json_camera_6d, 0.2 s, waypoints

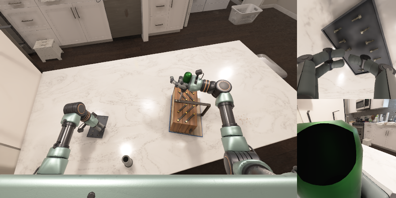R 114 -103 652, -94 -25 22, 34 -77 54, 0, tips 0 5 137, 12 -31 60, -12 -32 62. L -295 172 806, 23 52 83, -77 -43 48, 6, tips 0 12 129, 12 -11 131, -12 -11 130. Base. Head 0 56. Camera 786, 0 -56 -83
{"right": {"position": [0.114, -0.103, 0.652], "rotation": [-0.035, -0.588, -0.808, 0.337, -0.768, 0.545], "gripper": 0.000, "thumb": [0.000, 0.005, 0.137], "index": [0.012, -0.031, 0.060], "middle": [-0.012, -0.032, 0.062]}, "left": {"position": [-0.295, 0.172, 0.806], "rotation": [-0.598, 0.742, -0.303, -0.769, -0.425, 0.477], "gripper": 0.006, "thumb": [0.000, 0.012, 0.129], "index": [0.012, -0.011, 0.131], "middle": [-0.012, -0.011, 0.130]}, "base": [0.000, 0.000, 0.000], "head": [0.001, 0.977]}

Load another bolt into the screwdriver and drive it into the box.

{"right": {"position": [0.115, -0.100, 0.656], "rotation": [-0.021, -0.587, -0.809, 0.336, -0.767, 0.547], "gripper": 0.000, "thumb": [0.000, 0.018, 0.130], "index": [0.011, 0.011, 0.021], "middle": [-0.011, 0.010, 0.020]}, "left": {"position": [-0.295, 0.172, 0.807], "rotation": [-0.598, 0.742, -0.304, -0.769, -0.425, 0.477], "gripper": 0.006, "thumb": [0.000, 0.012, 0.129], "index": [0.012, -0.011, 0.131], "middle": [-0.012, -0.011, 0.130]}, "base": [0.000, 0.000, 0.000], "head": [0.001, 0.979]}
